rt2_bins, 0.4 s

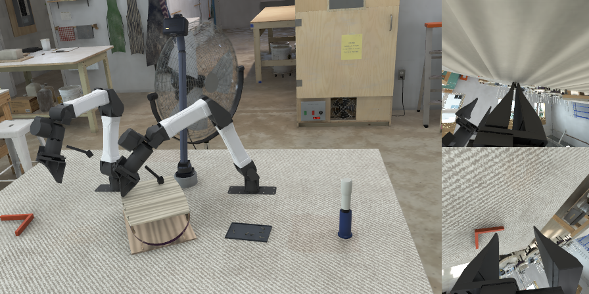R 353 -374 187, 51 -13 -85, 73 58 35, 69. L 342 -134 128, 35 -64 -69, 89 46 2, 6. Camera 1657 535 852, -91 -20 -37, -18 98 -8

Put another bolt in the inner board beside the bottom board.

0 128 128 128 128 128 128 21 129 128 128 127 127 128 184
